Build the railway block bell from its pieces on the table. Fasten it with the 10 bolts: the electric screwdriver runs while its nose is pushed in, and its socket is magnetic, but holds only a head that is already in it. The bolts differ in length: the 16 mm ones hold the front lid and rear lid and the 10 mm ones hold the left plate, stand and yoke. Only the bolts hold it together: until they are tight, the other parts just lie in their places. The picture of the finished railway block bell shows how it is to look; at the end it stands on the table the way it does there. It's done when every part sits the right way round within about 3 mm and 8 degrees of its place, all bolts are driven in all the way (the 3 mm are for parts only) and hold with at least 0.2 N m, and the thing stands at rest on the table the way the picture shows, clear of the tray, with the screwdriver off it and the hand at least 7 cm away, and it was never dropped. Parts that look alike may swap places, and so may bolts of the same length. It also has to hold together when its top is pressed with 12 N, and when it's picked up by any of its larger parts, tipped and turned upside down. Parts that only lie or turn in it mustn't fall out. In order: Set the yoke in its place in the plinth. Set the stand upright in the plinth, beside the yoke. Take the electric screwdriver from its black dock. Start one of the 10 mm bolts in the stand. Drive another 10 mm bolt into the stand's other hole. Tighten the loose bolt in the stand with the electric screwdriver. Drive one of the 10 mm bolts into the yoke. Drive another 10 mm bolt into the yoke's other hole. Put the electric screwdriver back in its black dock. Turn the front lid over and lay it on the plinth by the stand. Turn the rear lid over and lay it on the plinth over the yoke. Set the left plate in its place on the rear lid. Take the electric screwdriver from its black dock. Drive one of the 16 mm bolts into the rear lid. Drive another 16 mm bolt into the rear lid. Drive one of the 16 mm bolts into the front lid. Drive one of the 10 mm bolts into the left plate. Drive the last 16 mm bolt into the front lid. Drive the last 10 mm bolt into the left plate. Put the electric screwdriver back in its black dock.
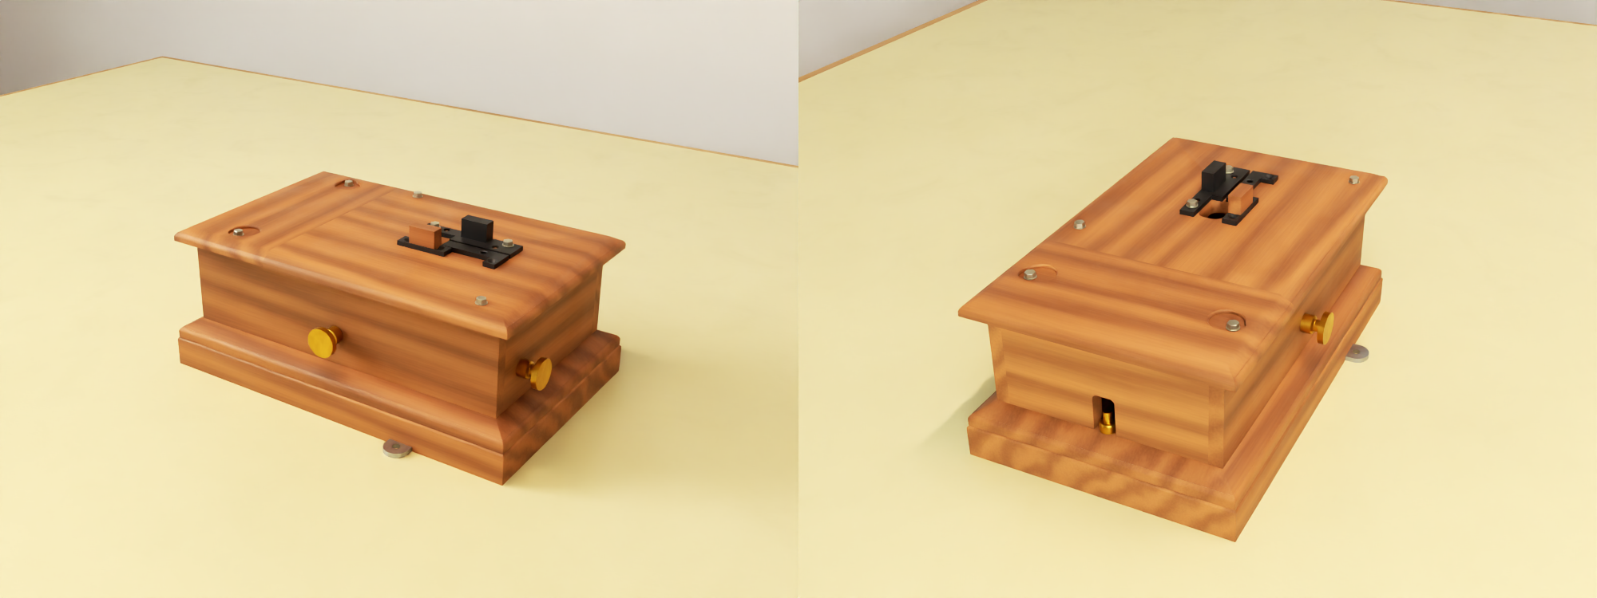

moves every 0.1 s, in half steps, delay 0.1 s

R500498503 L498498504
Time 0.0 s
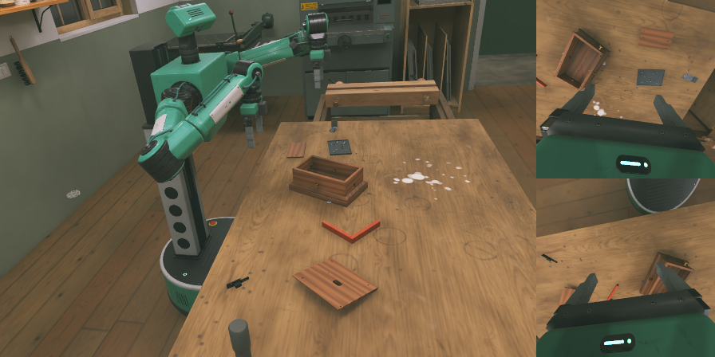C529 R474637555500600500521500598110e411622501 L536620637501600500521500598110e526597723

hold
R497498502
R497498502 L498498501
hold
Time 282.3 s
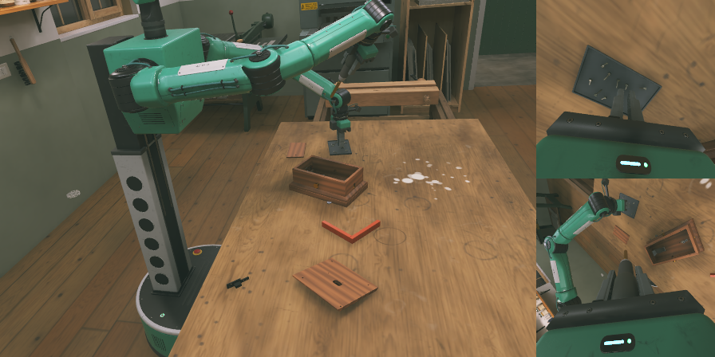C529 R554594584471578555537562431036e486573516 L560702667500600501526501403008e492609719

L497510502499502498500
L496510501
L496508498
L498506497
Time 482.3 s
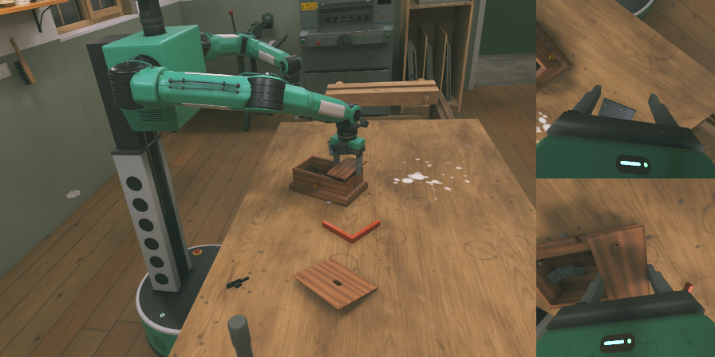C529 R551683571500600500578500437074e486588515 L510663670500600494485506599088e458596750

L499500516
hold
hold
L496498498
hold
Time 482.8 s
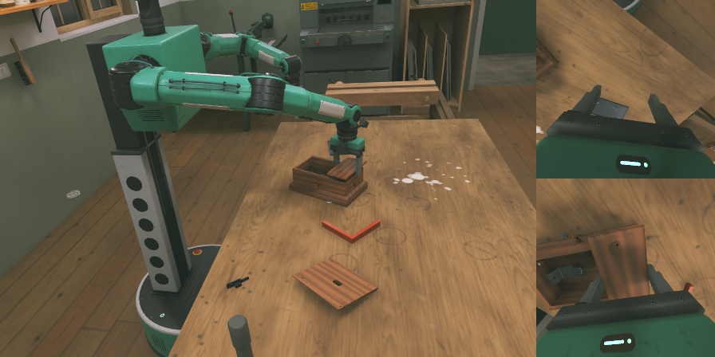C529 R551683571500600500578500437074e486589515 L510663674500600500484500599088e458596750

hold
hold
R497498500
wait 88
R496500498
R498504497
R497508495
R497510495
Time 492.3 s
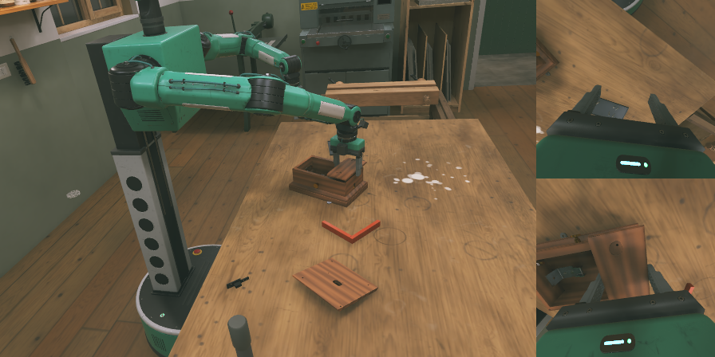C529 R551684571500600500578500437074e486589515 L510663674500600500484500599088e458596750

R497510495
R498508497
R497506500
R497504500
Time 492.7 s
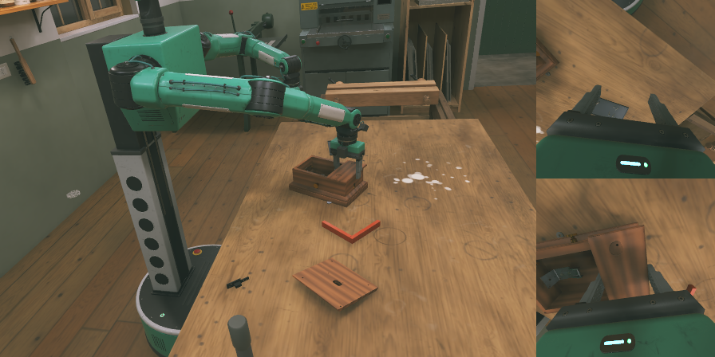C529 R551686570500600500578500437074e486590516 L510663674500600500484500599088e458596750

R496502498
R496502498
R496500498
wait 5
R496502498
hold
hold
hold
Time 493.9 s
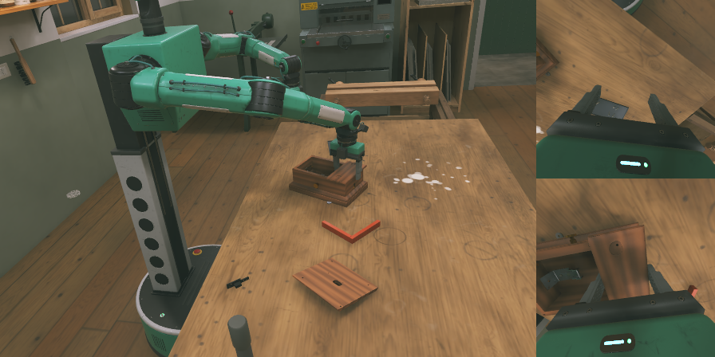C529 R551687570501600500577500437074e486591516 L510663674500600500484500599088e458596750

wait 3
R494504499
R496502498
hold
R498504497
hold
R498502497
R499502498
hold
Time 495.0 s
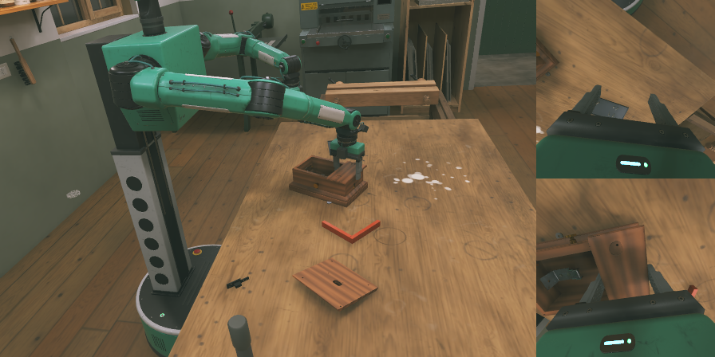C529 R551687570501600500577500437074e486591516 L510663674500600500484500599088e458596750

R497502500
R494502499500500500500
hold
hold
R495502496
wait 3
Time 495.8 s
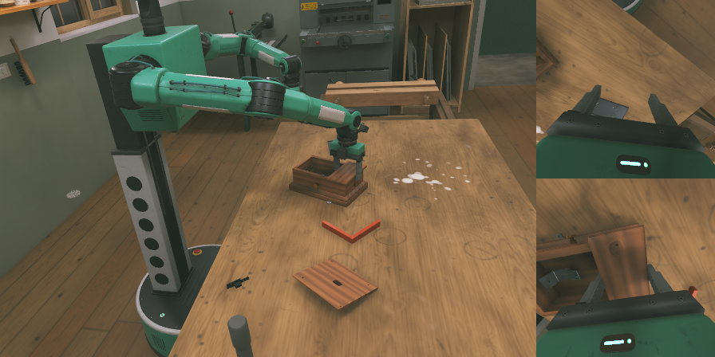C529 R551687570500600501578500437074e486592516 L510663674500600500484500599088e458596750

hold
Re493538493
hold
hold
hold
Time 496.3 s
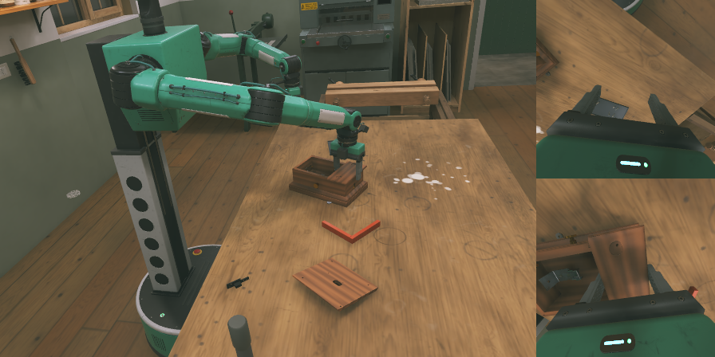C529 R551687570500600501578500437074e485596514 L511663674500600500484500599088e458595750

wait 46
R495500496
R496500498
hold
hold
R498500497500500500514
R498500497500500500509
hold
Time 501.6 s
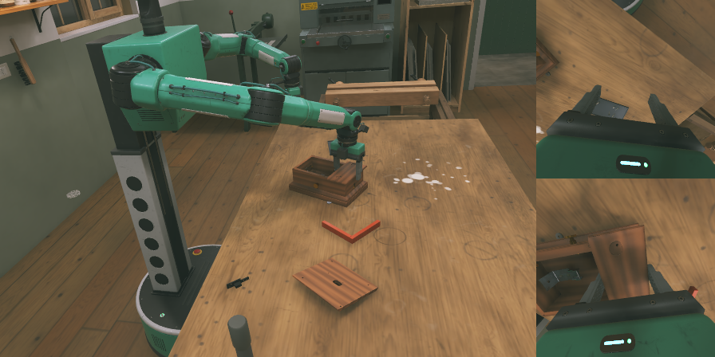C529 R551687570500600501578500437074e485596514 L510663674500600500485500599088e458595750

hold
R497496500
hold
hold
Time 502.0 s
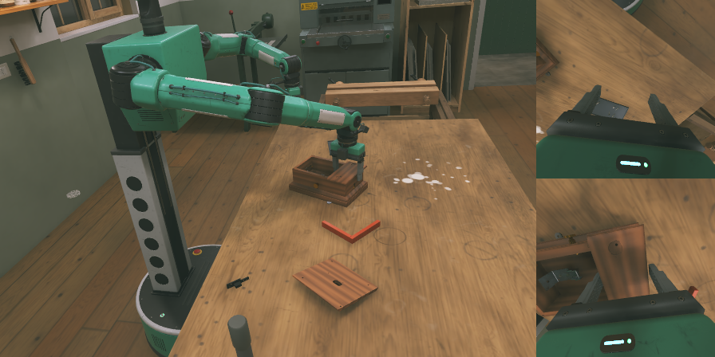C529 R551687570500600501578500437083e485596514 L510663674500600500485500599088e458595750

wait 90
R496494498
R496486498
R499474498
R499458498
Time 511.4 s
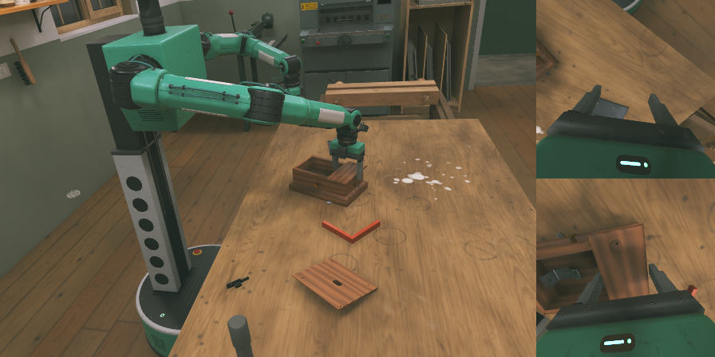C529 R551686570500600501578500437083e485595514 L510663674500600500484500599088e458595750

R497440495
R492430489500504500500
R490424478498510501500
R485432461498520501503
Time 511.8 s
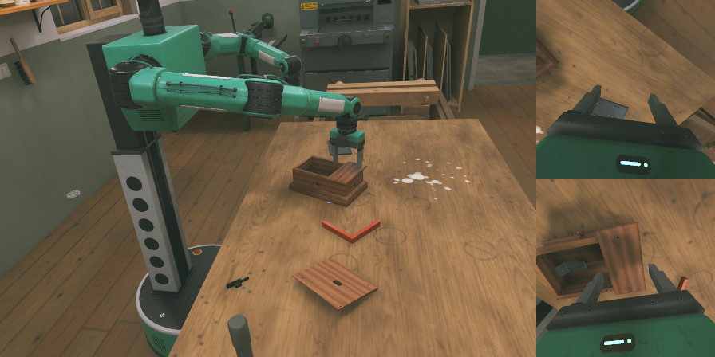C529 R551674569500600501576500435083e485588510 L510663674500600500484500599088e458595750

R483450441500532503500
R478470420498544504494
R476486402496552505500
R472494393495558503500
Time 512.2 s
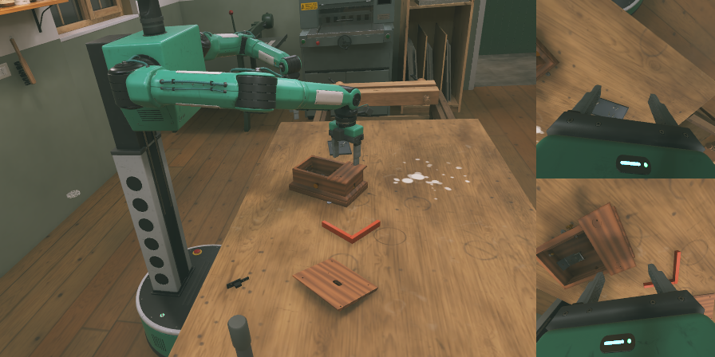C529 R547665556498600499558500418080e481581499 L510663674500600500484500599088e458595750

R466500392495560503500e467486435
R466502395493560505500
R471504396493558505500
R473504395492558503497
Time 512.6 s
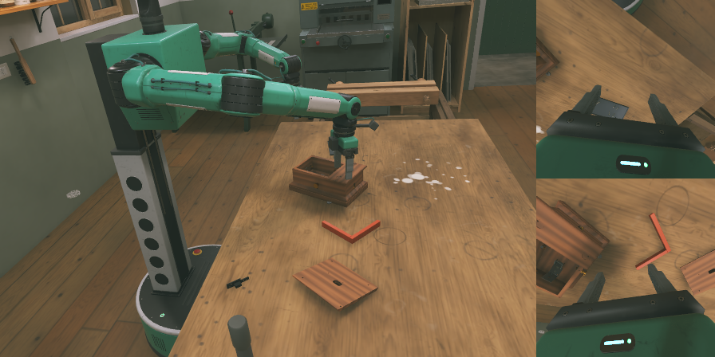C529 R541665534495600497518498402080e474577485 L510663674501600500484500599088e458595750

R470498391492558503500
R467494389491560501497
R465496388491558501500
R467498389491558501500e460490457
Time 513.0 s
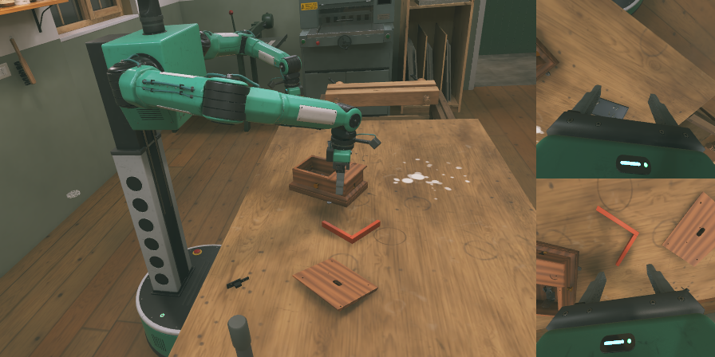C529 R535665511491599494475492403076e465576473 L510663674500600500484500599088e458595750

R467498386491558501500
R470498387488556501500
R468502391488552501500
R468510395490546500503
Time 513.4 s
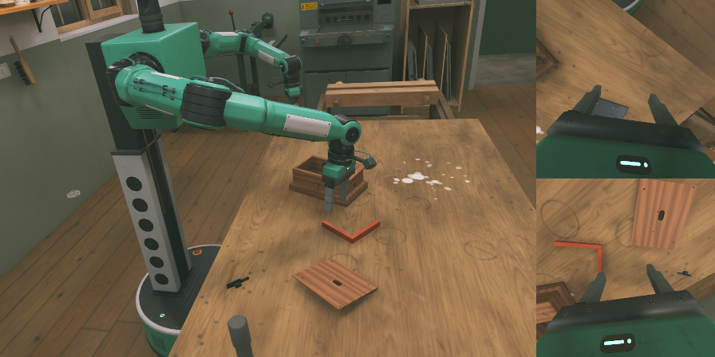C529 R529665488487599491439485422076e455574464 L510663674500600500484500599088e458594750

R468524398493536500500
R469540407496524501495
R473550412497512500500
R473556416
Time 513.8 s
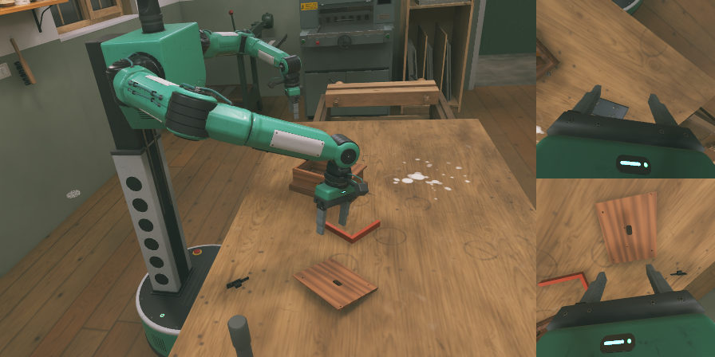C529 R523671467485598490423482439074e448577457 L510663673500600500484500599088e458594750

R475558415
R476562420e496532498
R480562433
R485556450
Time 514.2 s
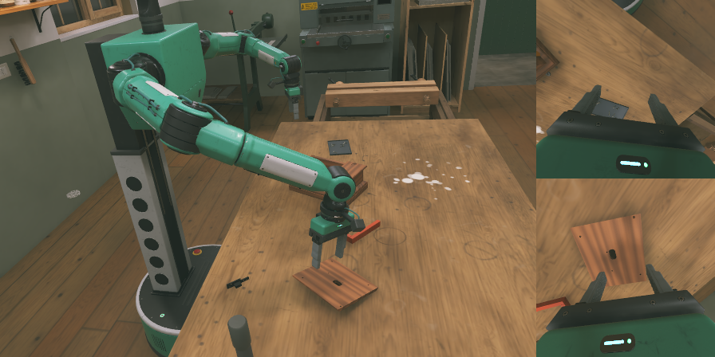C529 R518684450485598490422482439074e444584455 L510663673501600500485500599088e458594750

R488544469
R491534484
R497522495
R497512500
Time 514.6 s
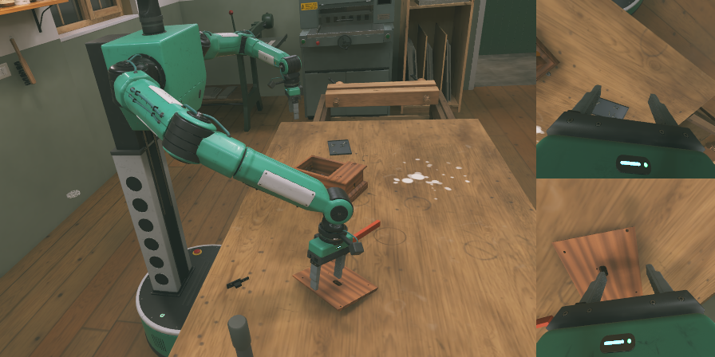C529 R516694444485598490422482439074e444589456 L510663673501600500485500599088e458595750

hold
hold
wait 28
R498500501
R500504503
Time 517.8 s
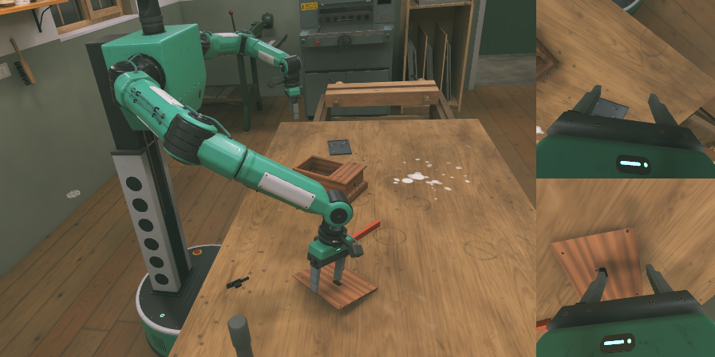C529 R516695444485598490422482439074e445591456 L510663673500600500484500599088e458595750

R500510503
R500516503
R500518503500502500500
R498518501
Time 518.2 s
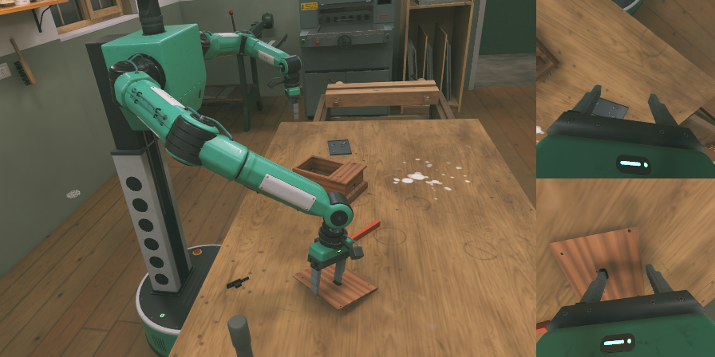C529 R516697444485598490422482439074e446592457 L510663673500600500484500599088e458595750

R498514501
R496508501
R496504501
hold
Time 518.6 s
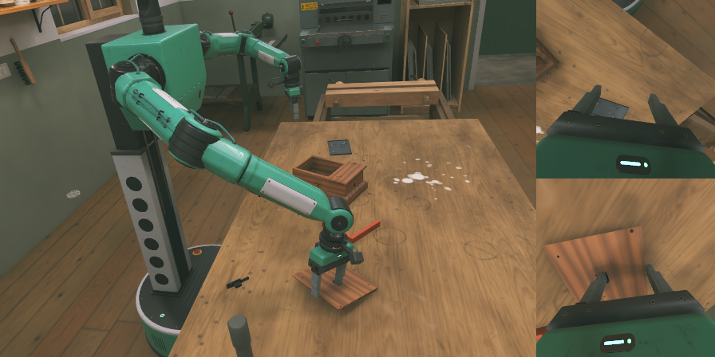C529 R516700445485598490422482440074e447594458 L510663673500600500485500599088e458595750

hold
R498498501499500498460
R498498501499500498460
R497498500500500500460
